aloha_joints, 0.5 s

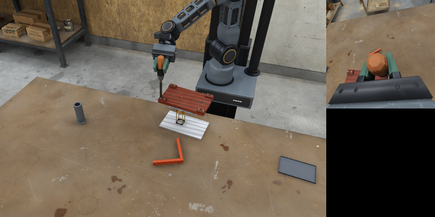R joints 46 -6 127 80 42 -106, 439 -213 344, 87 5 -48, 6 -100 0, 29. Torso joints 459. Base. Camera 1387 123 979, -72 -24 -65, -32 95 0
[0.802, -0.109, 2.223, 1.393, 0.740, -1.845, 0.31, 0.459, 0.000, 0.000, 0.000]

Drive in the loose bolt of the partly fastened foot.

[0.752, -0.152, 2.240, 1.381, 0.703, -1.797, 0.00, 0.460, 0.000, 0.000, 0.000]
